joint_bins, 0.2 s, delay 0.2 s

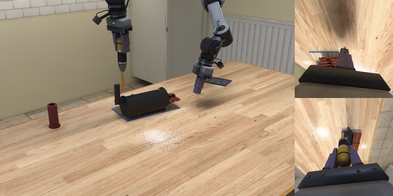R joints 91 63 -120 115 -59 -6 34, 374 -309 318, -3 11 -99, -97 -24 0, 36. L joints 23 9 -42 56 -56 -46 -15, 411 41 84, -6 -24 -97, 98 -22 0, 2. Torso joints 665. Base. Camera 1569 -876 647, -81 46 -38, 50 87 -1

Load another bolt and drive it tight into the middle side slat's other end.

127 127 128 129 129 127 129 0 127 130 128 130 127 128 129 0 128 122 134 133
